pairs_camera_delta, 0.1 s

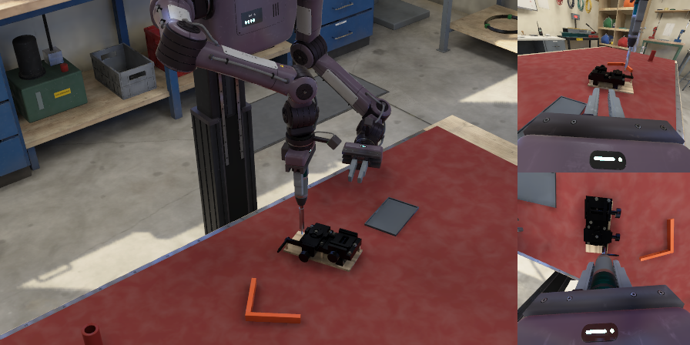R 107 33 1815, 5 83 56, -32 54 -78, 34. L 271 13 2034, -30 66 -68, -95 -14 28, 16. Base. Camera 1263, -5 -83 -56

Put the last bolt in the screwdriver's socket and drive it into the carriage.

R: position x=+0 y=+1 z=+1 rotation rx=+0.0 ry=+0.0 rz=+0.0 grip=-34 | L: position x=+0 y=+0 z=+0 | base forward=+0 left=+0 turn_left=+0.0
